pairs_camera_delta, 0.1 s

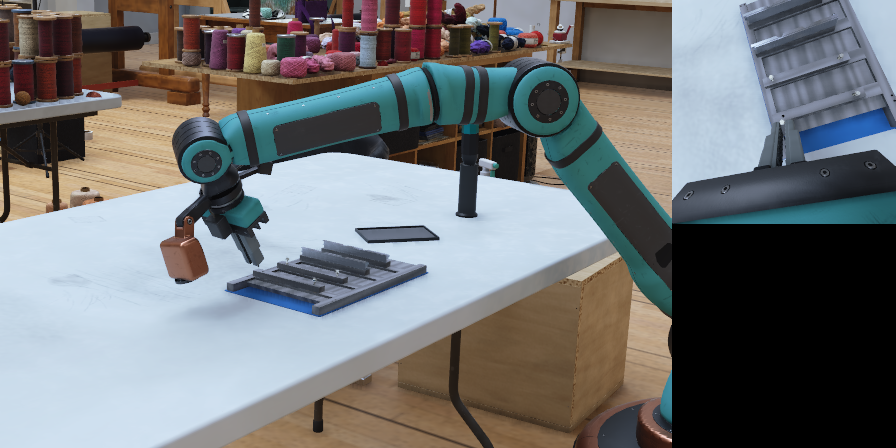R -139 54 1848, 31 75 58, 74 19 -64, 6. Base. Camera 572, 2 -97 -25

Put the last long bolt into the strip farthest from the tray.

position x=+2 y=+0 z=+1 rotation rx=+0.0 ry=+0.0 rz=-0.1 grip=-6 | base forward=+0 left=+0 turn_left=+0.0
